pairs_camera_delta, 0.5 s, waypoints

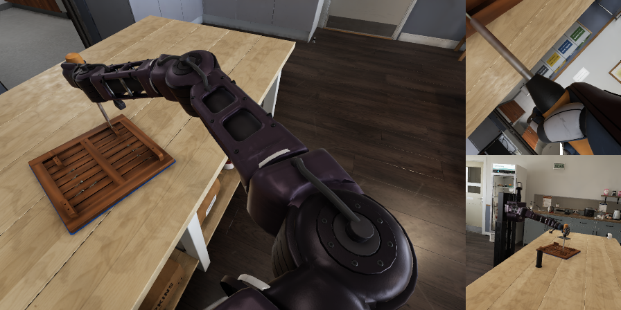R -403 -242 632, -10 -68 73, -97 23 8, 0, tips 30 49 89, 16 30 70, 4 28 68, -7 21 63, -17 24 65. Base. Head -51 50. Camera 1302, 0 -64 -77

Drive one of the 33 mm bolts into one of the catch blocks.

position x=+0 y=-1 z=-2 rotation rx=+0.3 ry=+0.0 rz=+0.0 thumb thumb_x=-2 thumb_y=+12 thumb_z=-7 index index_x=-1 index_y=+7 index_z=-26 middle middle_x=+0 middle_y=+9 middle_z=-26 ring ring_x=-2 ring_y=+14 ring_z=-22 little little_x=-1 little_y=+9 little_z=-27 | base forward=+0 left=+0 turn_left=+0.0
